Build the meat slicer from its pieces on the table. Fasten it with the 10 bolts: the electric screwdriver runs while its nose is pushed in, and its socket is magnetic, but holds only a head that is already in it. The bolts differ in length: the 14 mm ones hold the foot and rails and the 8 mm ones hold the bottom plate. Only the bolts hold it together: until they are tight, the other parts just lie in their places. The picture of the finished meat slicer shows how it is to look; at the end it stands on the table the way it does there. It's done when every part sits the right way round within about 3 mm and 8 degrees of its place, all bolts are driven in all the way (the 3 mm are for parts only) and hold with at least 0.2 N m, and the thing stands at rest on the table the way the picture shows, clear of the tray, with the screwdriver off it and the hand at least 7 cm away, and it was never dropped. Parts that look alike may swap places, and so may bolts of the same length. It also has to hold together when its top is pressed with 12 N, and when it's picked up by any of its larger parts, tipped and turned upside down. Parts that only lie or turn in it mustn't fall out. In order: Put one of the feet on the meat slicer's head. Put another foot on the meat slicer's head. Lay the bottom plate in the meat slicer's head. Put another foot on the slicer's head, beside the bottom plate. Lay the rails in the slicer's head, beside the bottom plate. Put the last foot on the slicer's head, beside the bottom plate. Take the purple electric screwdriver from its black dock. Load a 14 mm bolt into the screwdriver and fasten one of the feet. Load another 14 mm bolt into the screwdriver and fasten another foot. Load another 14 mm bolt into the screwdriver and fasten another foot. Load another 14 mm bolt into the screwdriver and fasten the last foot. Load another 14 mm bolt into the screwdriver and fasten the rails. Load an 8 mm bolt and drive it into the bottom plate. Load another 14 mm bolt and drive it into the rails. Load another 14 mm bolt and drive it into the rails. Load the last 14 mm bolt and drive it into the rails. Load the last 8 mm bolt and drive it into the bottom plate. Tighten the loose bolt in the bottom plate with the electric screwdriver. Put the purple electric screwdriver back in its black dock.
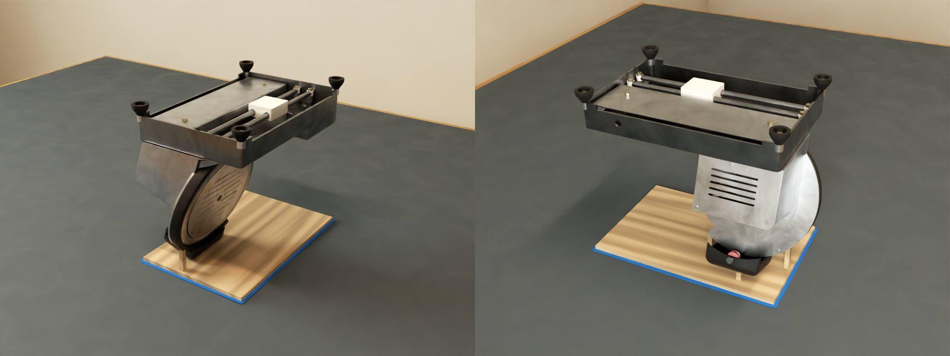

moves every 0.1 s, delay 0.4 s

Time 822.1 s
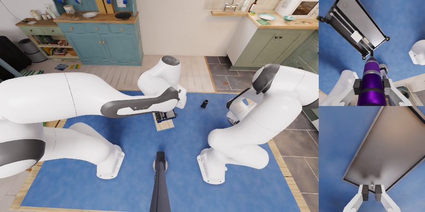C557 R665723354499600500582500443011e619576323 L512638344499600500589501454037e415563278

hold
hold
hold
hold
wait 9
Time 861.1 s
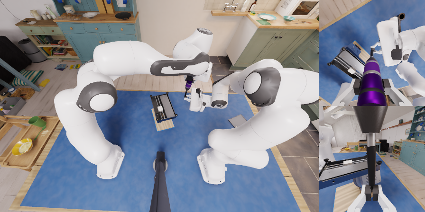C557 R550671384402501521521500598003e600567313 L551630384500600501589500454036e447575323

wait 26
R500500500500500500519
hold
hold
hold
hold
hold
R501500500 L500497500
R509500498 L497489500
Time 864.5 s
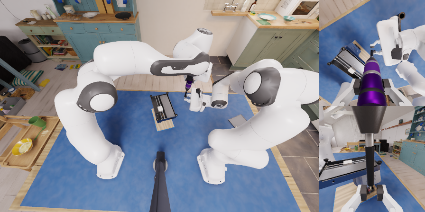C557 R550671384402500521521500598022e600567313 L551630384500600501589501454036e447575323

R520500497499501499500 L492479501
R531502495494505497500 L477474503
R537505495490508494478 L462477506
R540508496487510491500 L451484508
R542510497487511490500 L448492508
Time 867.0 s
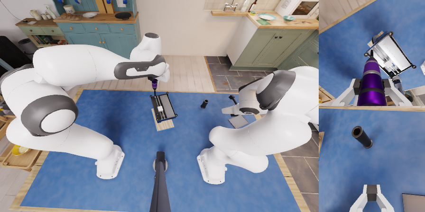C557 R635697369460583539591530530000e603564299 L494638392500600501589501454036e422562298

R531519474486511490500
R530523475485512490500
R525529479486512490500
R520533483487511490500
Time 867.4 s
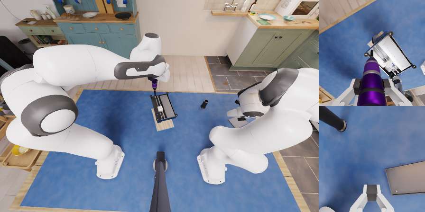C557 R650703359477594527597522508000e608565301 L494638392500600501589501454036e422562298

R511532490490507493500
R505526496494504495500
R501516500497502497500
hold
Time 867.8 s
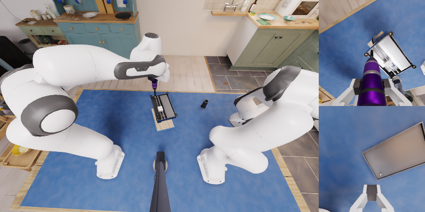C557 R662712349493599510599508488000e616568307 L494638392500600501589501454036e422562298

hold
hold
Re491502510
hold
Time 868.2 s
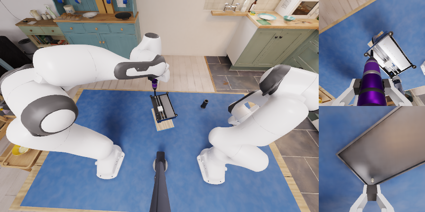C557 R665723346500600500598500480000e622574318 L494638392500600501589501454036e422562298

hold
hold
R500501500 L500499500
hold
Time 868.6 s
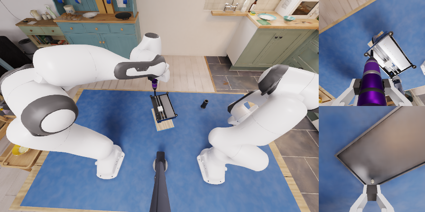C557 R665723347501600500598499480000e621575320 L494638392500600501589501454036e422562298

R500500500
hold
hold
hold
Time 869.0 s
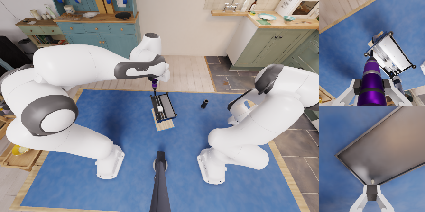C557 R665723347501600500598499480000e620575321 L494638392500600501589501454036e422562298

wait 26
R500502499 L500500500
R500504498
R500505498 L501501500
R500504499 L501501500
L500502500
R500501500 L499502500
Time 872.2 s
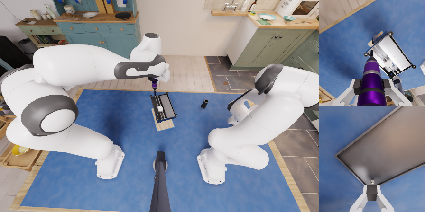C557 R665723347501600500598499480000e620575321 L494638392500600501589501454036e422562298

R501502501
R501502503
R501502505
R502502506
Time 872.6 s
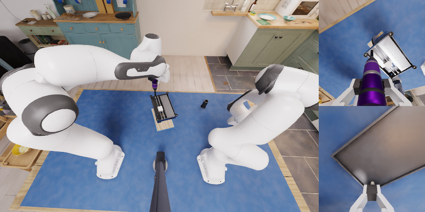C557 R665725346501600500598499480000e622576322 L495639392500600501589501454036e423562298

R502502506
R502502506
R502502506
R502502507
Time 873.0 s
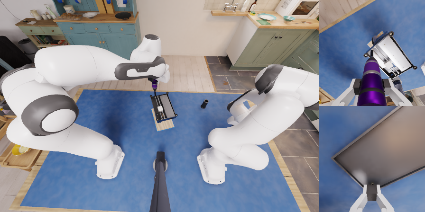C557 R666725347501600500598499480000e622576322 L494639392500600502589501454036e423562298

R502502507
R502502506
R501502504
R501501503
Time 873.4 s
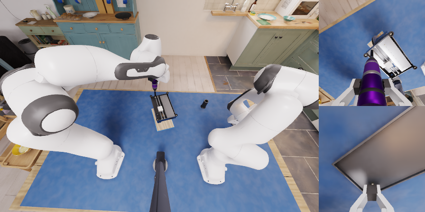C557 R667725350501600500598499480000e621577323 L494639392500600502589501454036e423562298

R501500502
R500499501
R500496500
R500494500
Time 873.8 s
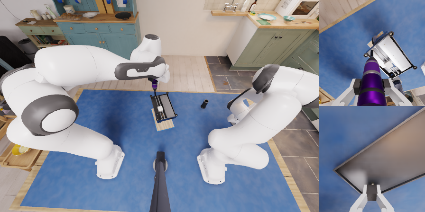C557 R668725352501600500598499480000e621577324 L494639392500600501589501454036e423562298

R500493500
R500494500
hold
hold
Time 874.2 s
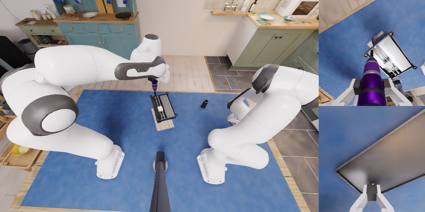C557 R668724352501600500598499480000e620577324 L494639392500600501589501454036e423562298

hold
hold
Re510498490
hold
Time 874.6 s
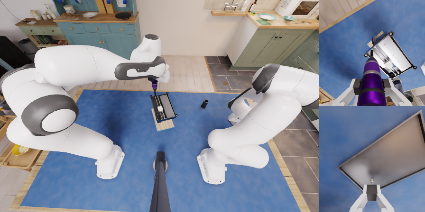C557 R668722352501600500598499480000e619575322 L494639392500600501589501454036e423562298

L501499500
hold
L500499500
hold
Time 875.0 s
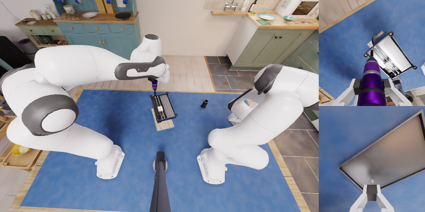C557 R668722352501600499598499480000e620575321 L494639392500600501589501454036e423562298

hold
L500499500
hold
hold
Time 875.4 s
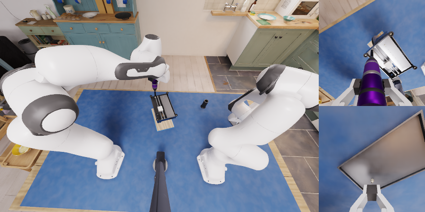C557 R668722352501600500598499480000e621575320 L494639392500600501589501454036e423562298

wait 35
R500499499500500500514
R499497494500503501512 L500500500
R498496491500505501500 L500502500
R499502492 L500503500
R499508496500502500500 L500502500
R499508498 L500501500
hold
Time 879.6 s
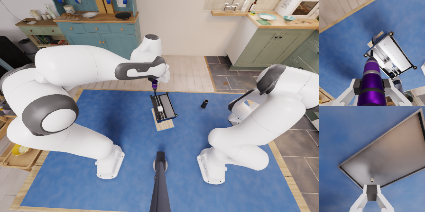C557 R668721351500600500598500479003e621574319 L494639392500600501589501454036e423562298

L500500500
hold
hold
hold
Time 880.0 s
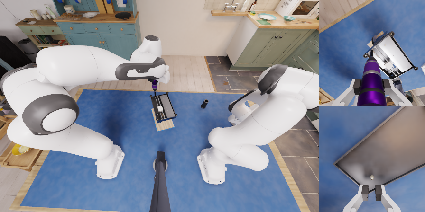C557 R667723349500600500597500475012e622575320 L494641392500600501589501454036e423562298

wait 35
R500502500500501500500 L500501500
R500504500 L500503500
R500505500500501500500 L500504500
R500503500 L500505500
hold
R500501500
hold
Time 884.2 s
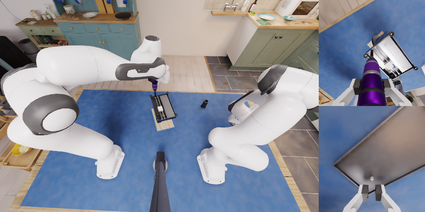C557 R667724349500600500597500474012e623576320 L494641392500600501589501454036e423562298

R500501500
R501501500 L500504499
hold
R500501500
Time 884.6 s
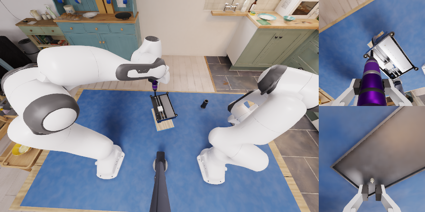C557 R667725349500600500596500474012e624576321 L495641392500600501589501454036e423562299

hold
R500502500
R500502500
R500502500
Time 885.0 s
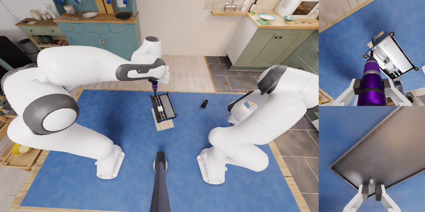C557 R667725349500600500596500474012e624577321 L495642392500600502589501454036e423562299

R500501500
L500501499
L500499499
L500498499
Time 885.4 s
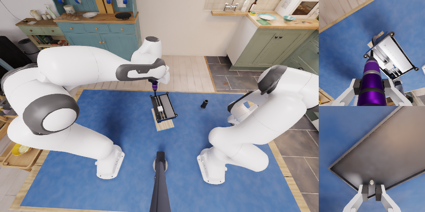C557 R667726349500600500596500474012e625577321 L495642392500600502589501454036e423562299

hold
hold
hold
hold
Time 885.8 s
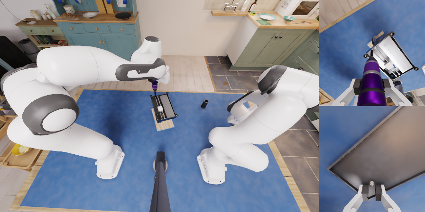C557 R667726349500600500596500474012e625577322 L495641392500600502589501454036e423562298

Re506499494
hold
hold
hold
R500500500
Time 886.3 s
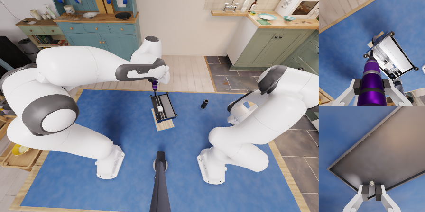C557 R667726349500600500596500474012e625577322 L495641392500600502589501454036e423562298

hold
R500500500
hold
hold
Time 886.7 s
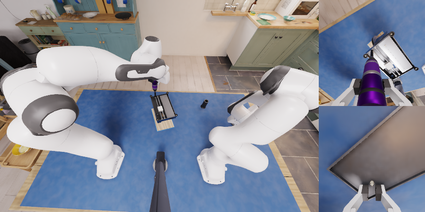C557 R667726349500600500596500474012e626577320 L495641392500600502589501454036e423562298

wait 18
R500500500500500500494
L500501500500500500500
L500503500
L500504500
L500505500
hold
L500504500
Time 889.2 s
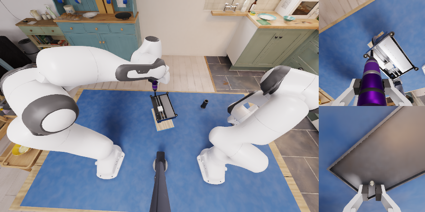C557 R667726349500600500596500474009e626577320 L495641392500600502589501454036e423562298

hold
hold
L500504500
hold
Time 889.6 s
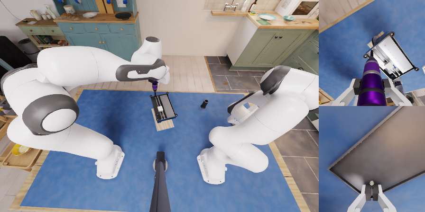C557 R667726349500600500596500474002e626577320 L495642392500600502589501454036e423562298

hold
hold
L500504500
hold
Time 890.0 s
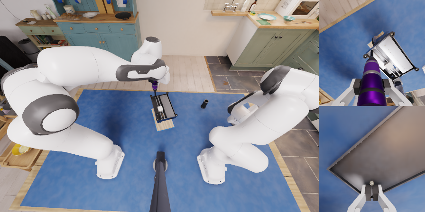C557 R667726349500600500596500474003e626577320 L495642392499600502589501454036e423562298

hold
hold
L499504500
hold
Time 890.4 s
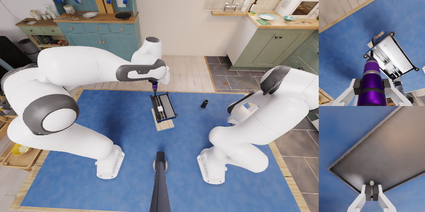C557 R667726349500600500596500474003e626577320 L495642392499600502589502454036e423562298

L500504500
hold
L500504500
hold
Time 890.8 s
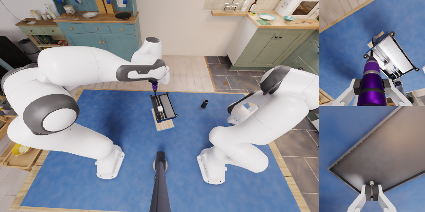C557 R667726349500600500596500474003e626577320 L495642392499600502589501454036e423562299

hold
L500504500
hold
hold
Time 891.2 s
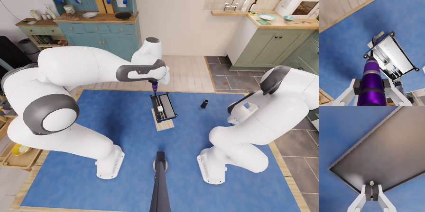C557 R667726349500600500596500474003e626577320 L495642392499600502589501454036e423562299

L500504500
hold
hold
L500504500
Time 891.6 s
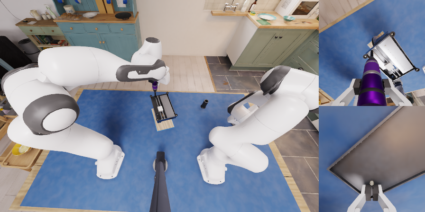C557 R667726349500600500596500474003e626577320 L495642392499600502589501454036e423562299

hold
hold
hold
hold
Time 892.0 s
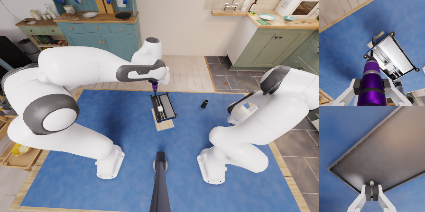C557 R667726349500600500596500474003e626577320 L495643392499600502589501454036e423562299

L500504499
hold
hold
L500504500
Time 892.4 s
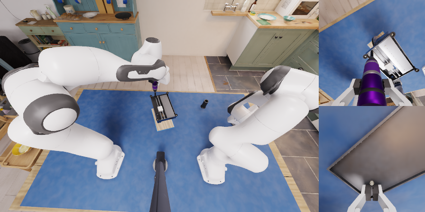C557 R667726349500600500596500474003e626577320 L495643392499600502589501455036e423563299

hold
hold
hold
hold
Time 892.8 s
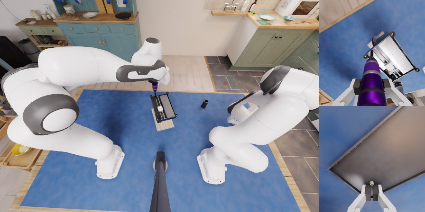C557 R667726349500600500596500474003e626577320 L495643392499600502589502454036e423562298

L500501500
L500498500
hold
hold
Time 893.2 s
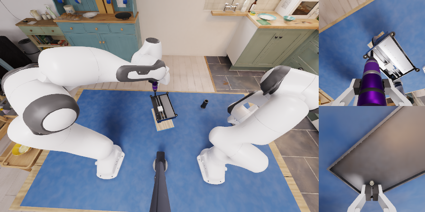C557 R667726349500600500596500474003e626577320 L495643392499600502589502454036e423562299

hold
hold
Re508499491
hold
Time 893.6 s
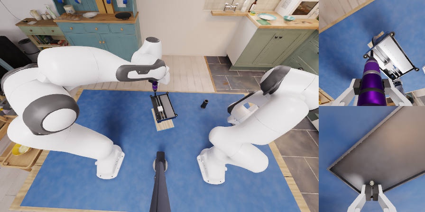C557 R667726349500600500596500474003e626577320 L495642392499600502589502454036e423562298

hold
hold
hold
R500500500
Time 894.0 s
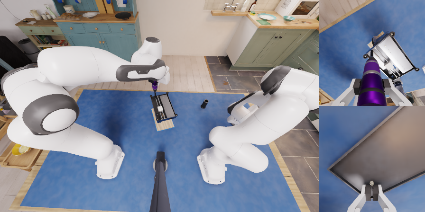C557 R667726349500600500596500474003e627577319 L495642392499600502589502454036e423562298

hold
hold
hold
hold
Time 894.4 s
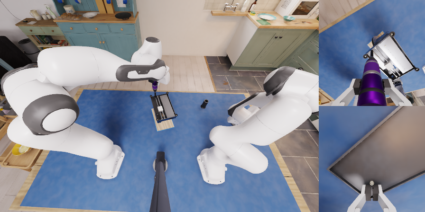C557 R667726349500600500596500474003e628577318 L495642392500600502589501454036e423562298

hold
hold
hold
hold
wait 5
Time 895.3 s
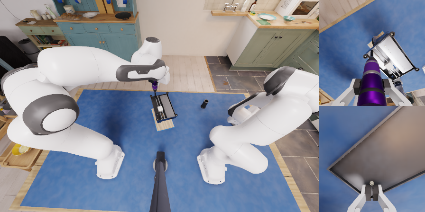C557 R667726349500600500596500474003e628577318 L495642392500600502589501454036e423562298

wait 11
R500497500 L500497500
R499489500500499501500 L500488500
R496480502501496503500 L501476500
R487473504502491507500 L504465499
R477470507503487510500 L511463499
R470472510504485512500 L527464497
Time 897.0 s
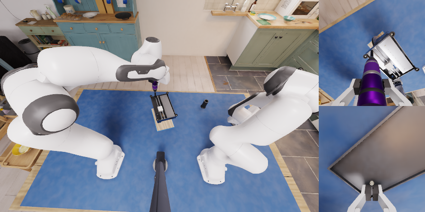C557 R667725349500600500596500474003e628577318 L495642392500600502589501454036e423562298

R465476511505485512500 L542469495
R462479511505485512500 L553477493
R460480512506485512500 L556483493
R459483513507484513500 L557488493
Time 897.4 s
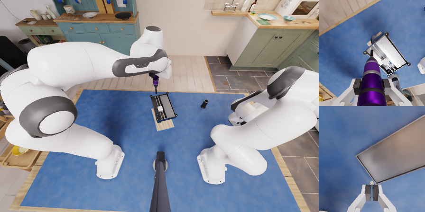C557 R661714351490599502599510488003e621570308 L498629391500600502589501454036e422562297

R459484513508485513500 L557489493
R459484513508485512500 L557493493499500499500
R459484513508486512500 L556498494
R459485513509486512500 L550510494
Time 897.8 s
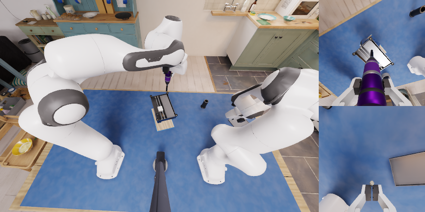C557 R645706356473596506596526511003e610565302 L519620388499600502589502454036e429564306

R459485513511486512500 L540520495
R459485513511486511500 L523524497
R459485513511487511500 L509521499
R459485513512488511500 L502511500
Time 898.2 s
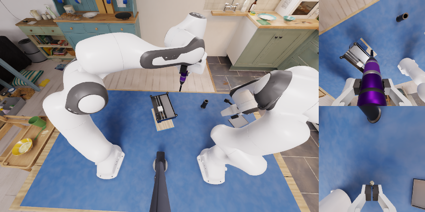C557 R628700361456589509586539534003e602563299 L542618386500600501589501455036e441570318

R459485513513488511500
R459485512513488511500 L499498501500500499500
R459485512514489511500
R459485513514490511500
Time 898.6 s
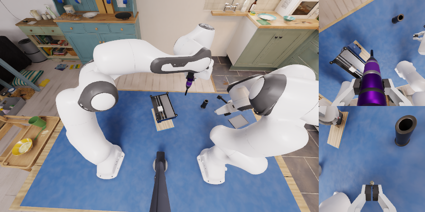C557 R611694366441580512571543556003e596563297 L551627384500600501589501454036e447575324

R459484513515490511500
R459484513515490511500
R459485513516491511500
R459485512516492510500
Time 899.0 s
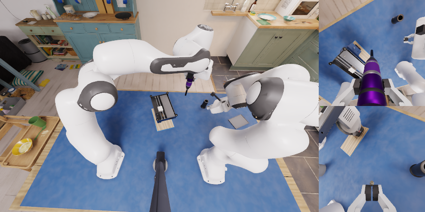C557 R594687371428568516554540574003e593562295 L551627385501600501589500454036e447575323

R460485512516493510500
R459485512516493510500
R459487512516494510500
R461487511516495510500
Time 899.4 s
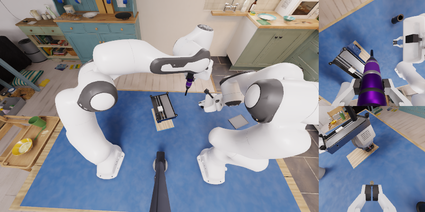C557 R577681377417553518537529588003e592563295 L551627385501600501589500454036e447575323

R465488509515496509500
R474490507510497506500
R483492504505498504500
R493496502502500502500
